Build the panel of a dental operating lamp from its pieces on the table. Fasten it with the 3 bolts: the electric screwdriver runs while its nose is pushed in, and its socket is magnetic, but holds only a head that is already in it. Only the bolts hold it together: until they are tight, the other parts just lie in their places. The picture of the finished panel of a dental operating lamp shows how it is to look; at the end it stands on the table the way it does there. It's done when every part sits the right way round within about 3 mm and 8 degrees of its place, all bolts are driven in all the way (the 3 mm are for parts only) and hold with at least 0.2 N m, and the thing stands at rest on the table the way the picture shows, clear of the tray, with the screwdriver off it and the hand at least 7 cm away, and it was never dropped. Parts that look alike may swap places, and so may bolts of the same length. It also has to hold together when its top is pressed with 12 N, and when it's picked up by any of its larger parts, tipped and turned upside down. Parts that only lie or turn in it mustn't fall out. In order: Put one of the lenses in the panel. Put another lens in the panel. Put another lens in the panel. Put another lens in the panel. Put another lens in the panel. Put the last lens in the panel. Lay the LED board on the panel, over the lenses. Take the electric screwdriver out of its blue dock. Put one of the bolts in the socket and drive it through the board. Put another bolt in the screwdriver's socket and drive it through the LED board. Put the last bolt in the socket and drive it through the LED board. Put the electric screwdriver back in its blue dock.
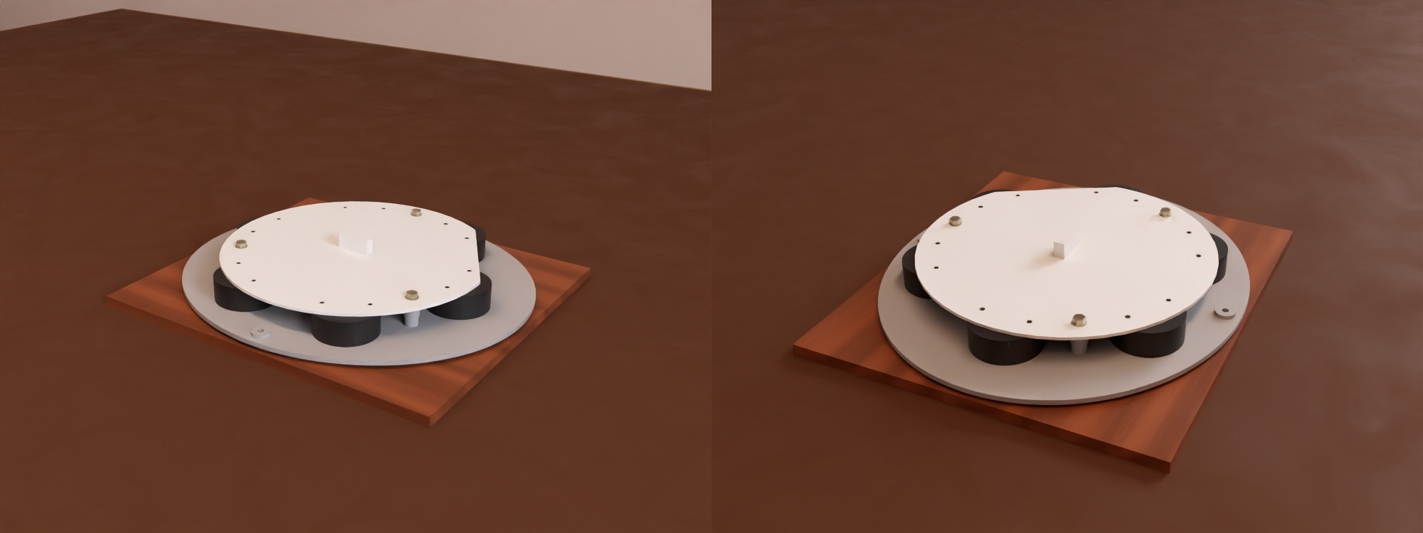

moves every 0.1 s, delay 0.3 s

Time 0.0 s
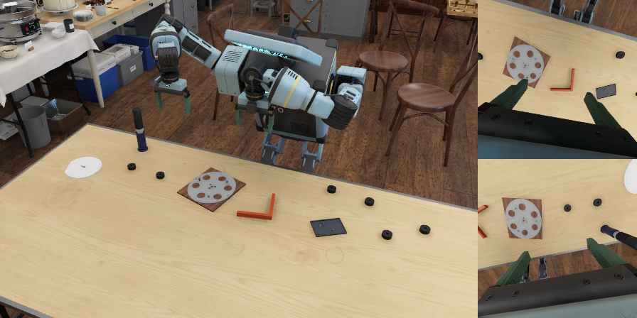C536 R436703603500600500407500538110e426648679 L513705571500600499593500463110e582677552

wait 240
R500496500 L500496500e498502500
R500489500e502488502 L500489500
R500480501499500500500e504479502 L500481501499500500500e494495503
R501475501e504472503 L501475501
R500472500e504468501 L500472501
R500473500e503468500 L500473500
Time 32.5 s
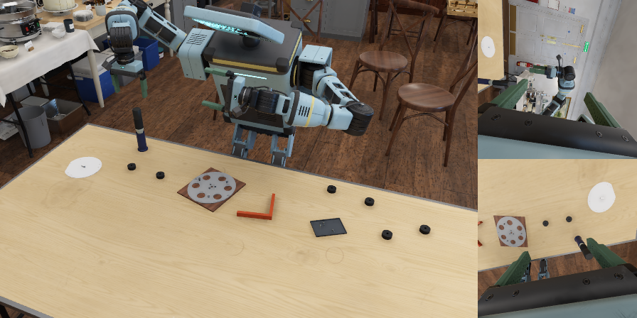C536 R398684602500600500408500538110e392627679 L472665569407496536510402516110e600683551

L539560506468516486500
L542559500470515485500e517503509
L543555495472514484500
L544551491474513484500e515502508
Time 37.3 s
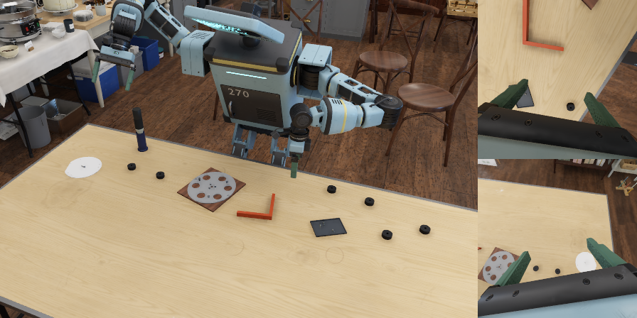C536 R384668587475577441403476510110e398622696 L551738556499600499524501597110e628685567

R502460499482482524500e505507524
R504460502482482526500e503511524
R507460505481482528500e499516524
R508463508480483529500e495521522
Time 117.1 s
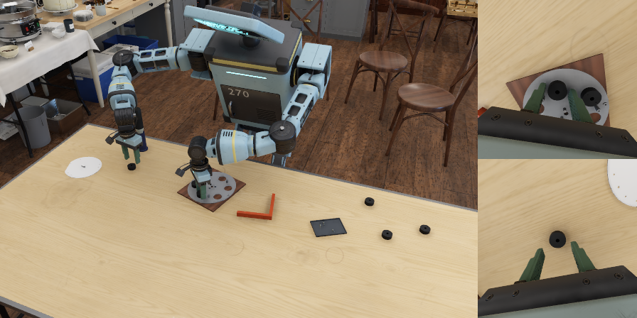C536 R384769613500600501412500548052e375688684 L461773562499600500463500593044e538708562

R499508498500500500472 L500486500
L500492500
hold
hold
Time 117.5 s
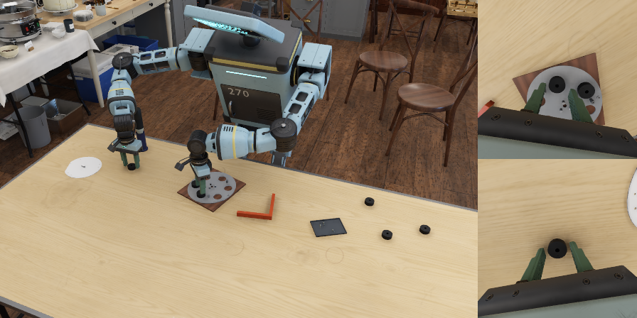C536 R383776611500600501405500532048e375690681 L461766562499600500463500593044e538704560

hold
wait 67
R500498500 L502500500
R500493500 L507500500
R503485500500501500500 L517499499500500500505
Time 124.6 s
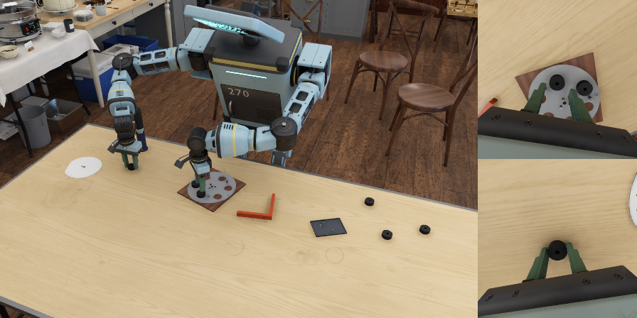C536 R383776611500600501405500532035e375690681 L461764562499600500463500593044e538703560

R510475498500503500500 L530499498
R520473495500506499500 L541499497
R533483492501509499500 L547499496
R543494490502510499500 L549499496
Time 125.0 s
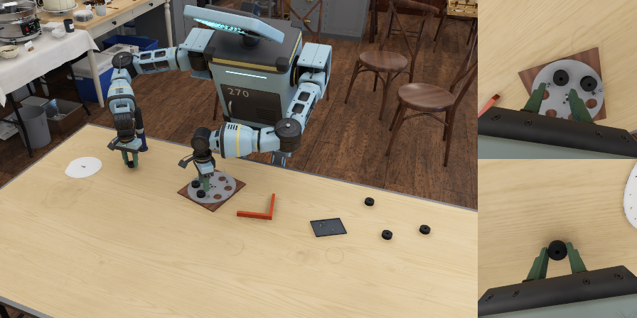C536 R384770611500600500406500534035e375688683 L468764562499600500463500593049e546704557

R547498489501510499500e501504475 L548500496
R547498490501510498500 L548500496e547495494
R547499490501511498500 L550499496
R547500489501511499500 L550499496500500500504
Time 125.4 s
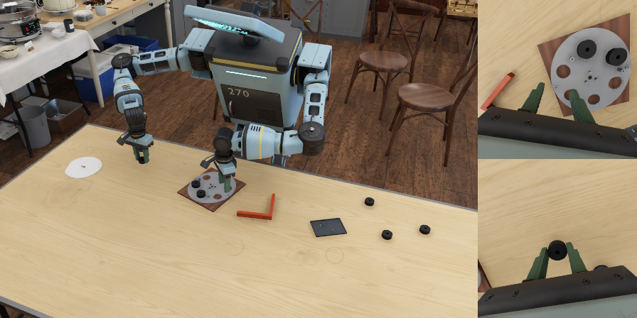C536 R399765607501600502411500546035e375689678 L487763560499600500463500593049e561704553

R547500489501510499500 L550500496
R548499489502510498500 L550500496
R549499490502510498500e512509463 L549500496
R548499490501510499500 L548500496
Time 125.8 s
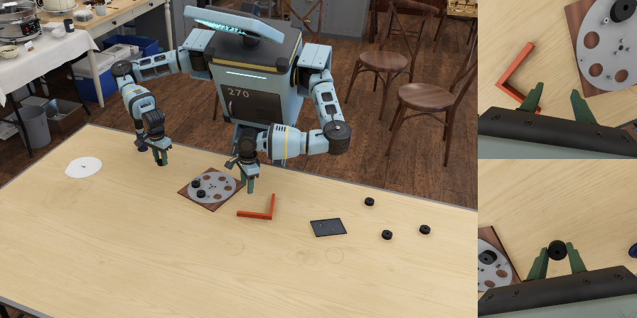C536 R420765602503600503420501559035e376692665 L509763558499600500463500593053e583702551

R547499490501511499500 L548499497
R546500490501511499500 L549497497501500499504
R545501490502511499500 L550498497e543484523
R541502491502510498500 L549499497
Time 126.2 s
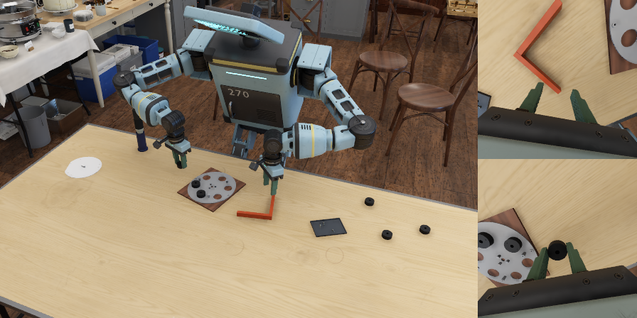C536 R441764597506600505430501571035e382697649 L530763556499600500463500593053e605699556

R531504493501508499500 L549499497
R521507496500506500500 L549499497
R515510497500503500500 L549499496
R510511498500501499500 L550499496
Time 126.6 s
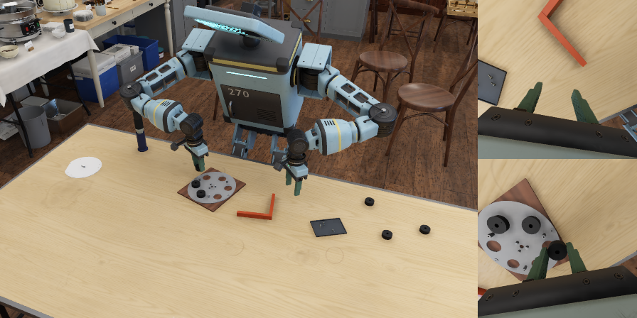C536 R460765593508599506442500581035e391702634 L552762554499600500463500593057e625693566

R505507499 L549500496
R501504499500501500500 L548500496500500500505
L548500496
L548499497
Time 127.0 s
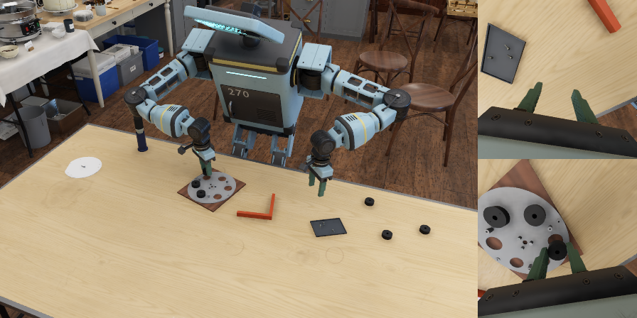C536 R466769591509599506446500584035e396706630 L574762552500600500463500593057e641687581

L548499497
L548500497
L548503498e509491526
Re500498499 L544505499
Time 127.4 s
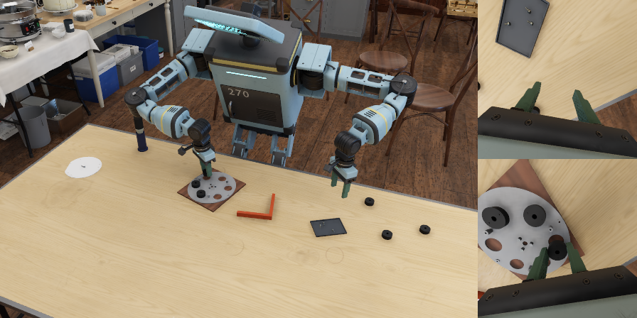C536 R466770591509599506446499584035e396707629 L596762550500600500463500593062e650680595

L533507499e504497513
L522508498
L511508499
L504504500
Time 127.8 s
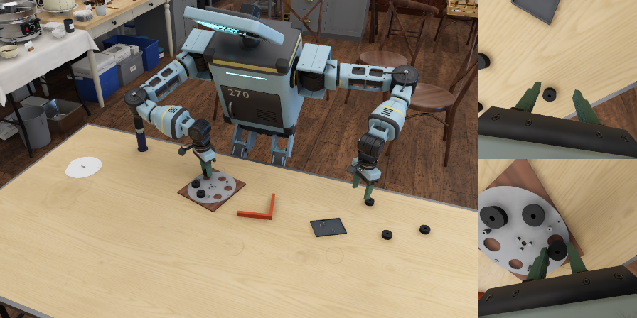C536 R466769591509599506446500584035e396707629 L616763549500600500463500593062e654675606

hold
hold
hold
hold
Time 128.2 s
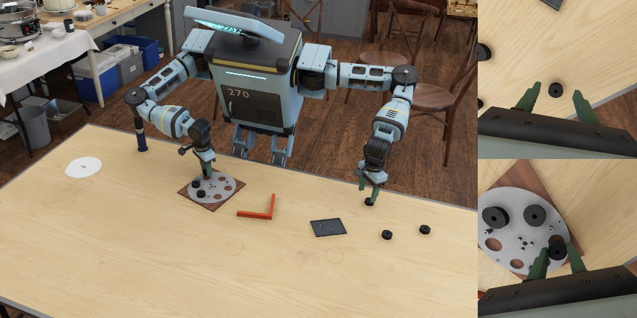C536 R466770591509599506446499584035e396706629 L620766548500600500464500593062e654675607

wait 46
R500501500
R499505499
R499509499
R500509499
R500507499
R500505499
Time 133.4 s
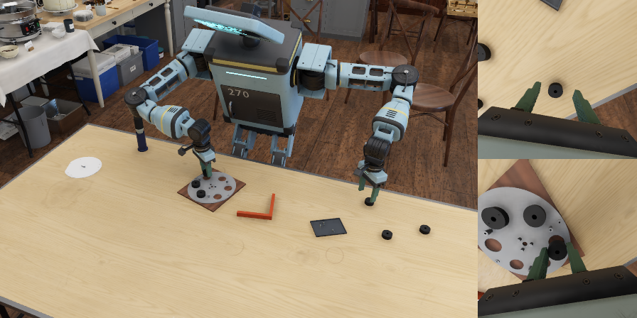C536 R465770591509599506446499584035e396707629 L620766548500600500463500593062e654675607

hold
R500501499
R499502499
R499502499499501501500
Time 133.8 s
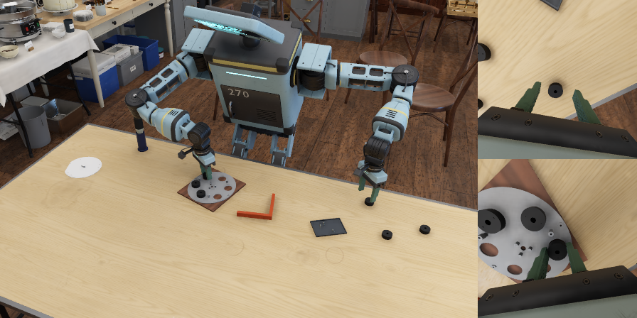C536 R465774591509599506446499584035e397708629 L620766548500600500463500593062e654675607

R498502499498501503500
R499502499498500504500
R499503499497500505500
R499503499497500505500
R499504499497500504500
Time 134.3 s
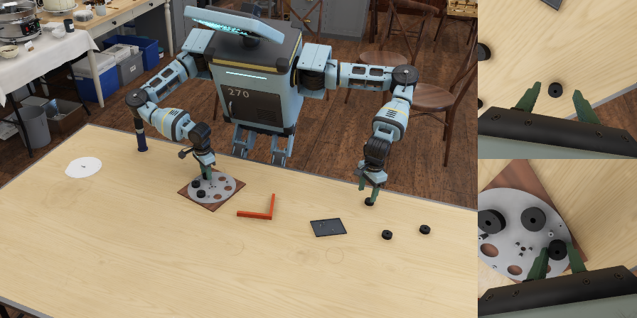C536 R465774591507600505447500585035e397708629 L620766548500600500463500593062e654675607

hold
R500504499
hold
hold
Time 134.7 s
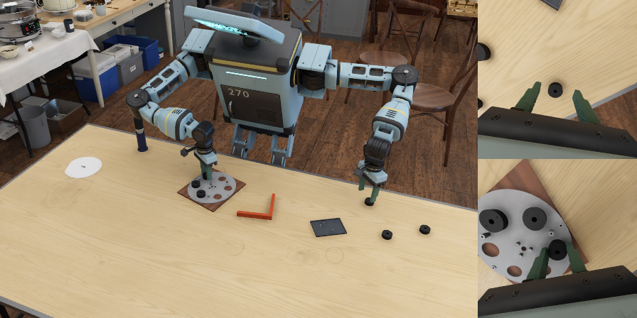C536 R465774591501600501446500584035e398708628 L620766548500600500463500593062e654675607

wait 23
R500501499501500499500
R500498499502500498500
R500497500504500495500
R501497501505500494500
R501499501503500495500
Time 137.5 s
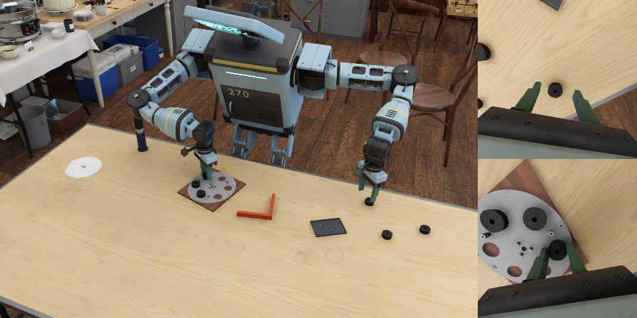C536 R465774591501600501446500584035e398708628 L620766548500600500463500593062e654675607

R500499500
hold
L500500500
hold
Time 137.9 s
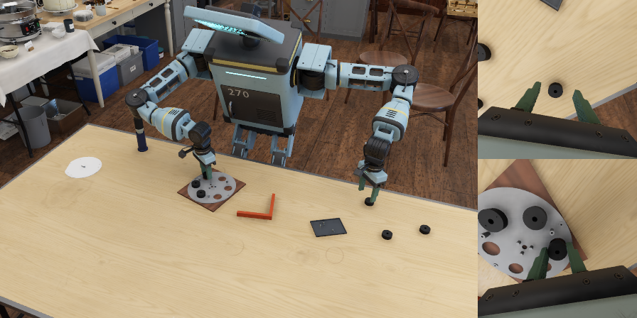C536 R465773591509599506446500584035e397708629 L620766548500600500463500593062e654675607

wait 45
R500501500
R500502500
R500503500500501500500
R500504500
hold
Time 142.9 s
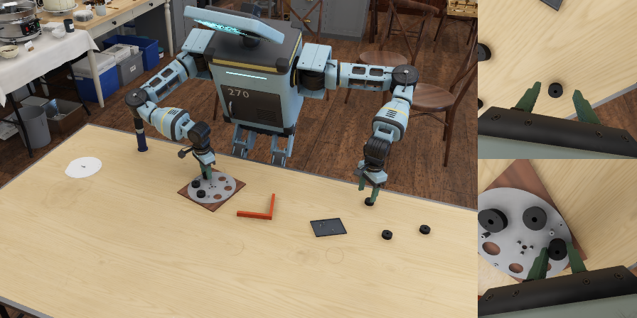C536 R465773590509599506446500584035e397708629 L620766548500600500463500593062e654675607

R499502500
R498502499
R498502499500500502500
R499502498499500503500
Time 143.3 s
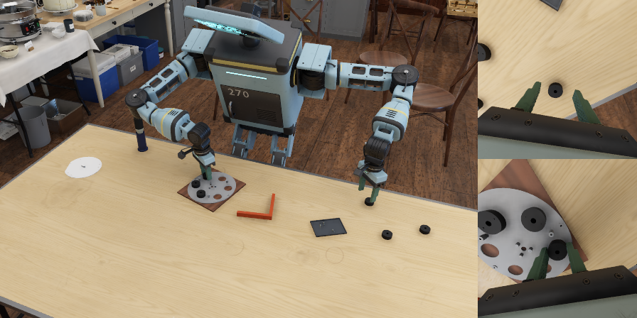C536 R465774591509599506447500585035e397709630 L620766548500600500463500593062e654675607

R499502498497500504500
R499502498496500504500
R500502499496500504500
R501502499497500504500
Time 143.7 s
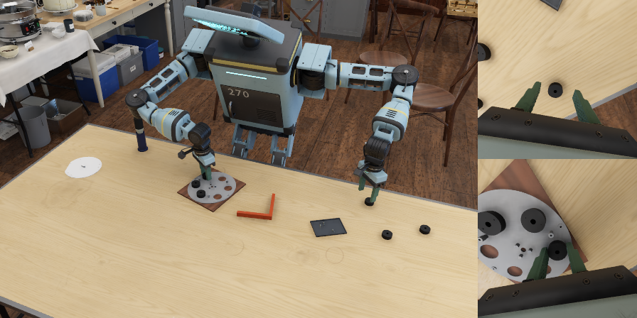C536 R465774591507600506447499585035e397708629 L620766548500600500463500593062e654675607

hold
hold
hold
hold
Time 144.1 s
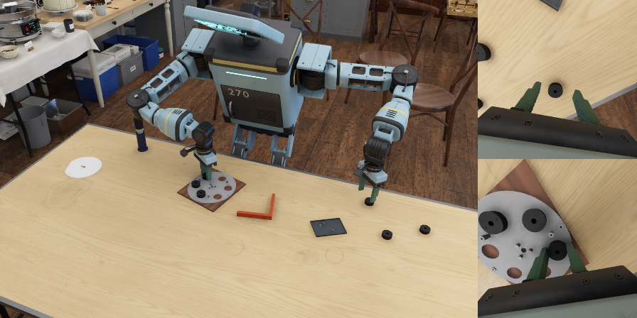C536 R465774590500600501447500585035e398708628 L620766548500600500463500593062e654675607

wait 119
R500501500500500500514 L502502500500500500496
R501501500500500500510 L505505502
R501500500 L508510503500499500491
L511516504
R500497500 L510519504500500500497
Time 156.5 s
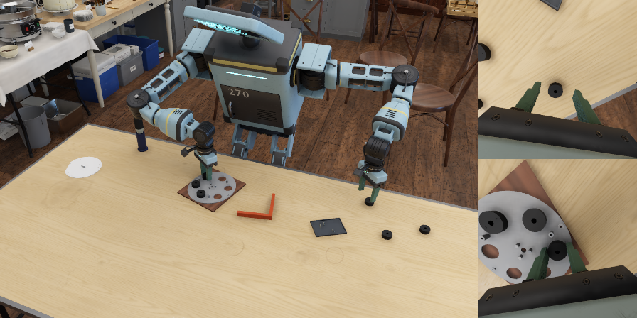C536 R465774590500600501447499585040e398708628 L620766548500600500464500593060e654675607

R500493500 L505519502
R500487500 L502514500
R500482500 L501507501
R500481500 L501502501499500500472
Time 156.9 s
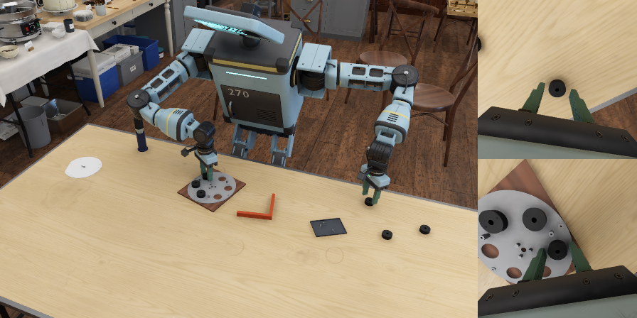C536 R465773590500600501447499585045e398708627 L624773550500600500463500593048e654676606

R500486500
R501492500
hold
hold
